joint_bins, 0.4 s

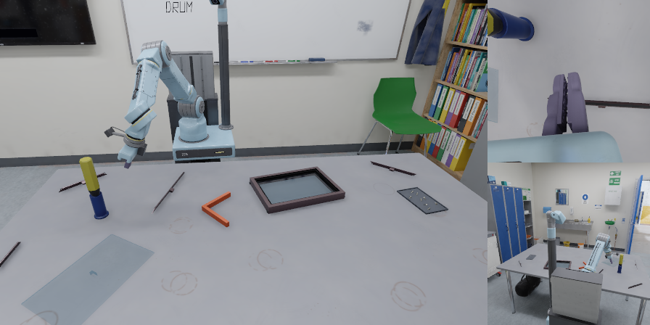R joints 23 39 15 86 -58 71 -93, 605 -207 913, -5 -39 -92, -99 13 0, 3. Torso joints 430. Base. Camera 1561 88 1414, -87 11 -48, 12 99 0

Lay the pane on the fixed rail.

109 157 134 97 99 116 104 22 128 128 128 128
